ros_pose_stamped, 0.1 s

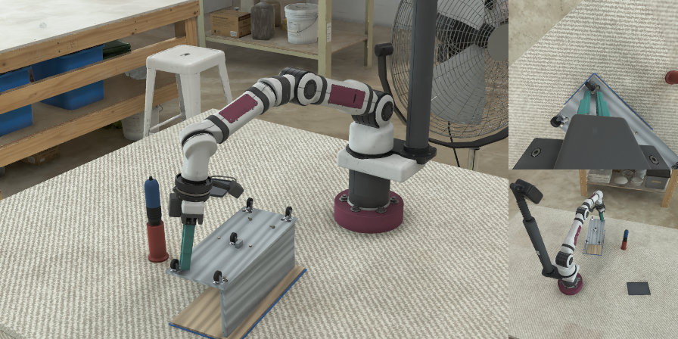R 585 -67 141, 13 -10 -99, -68 -73 -2, 10. Camera 1475 824 887, -71 -57 -41, -61 79 -3
pose: {position: {x: 0.5854, y: -0.0667, z: 0.1411}, orientation: {x: 0.927, y: -0.366, z: 0.081, w: 0.022}}
gripper: {position: 0.0101}

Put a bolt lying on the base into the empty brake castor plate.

pose: {position: {x: 0.5837, y: -0.0644, z: 0.1534}, orientation: {x: 0.928, y: -0.363, z: 0.080, w: 0.023}}
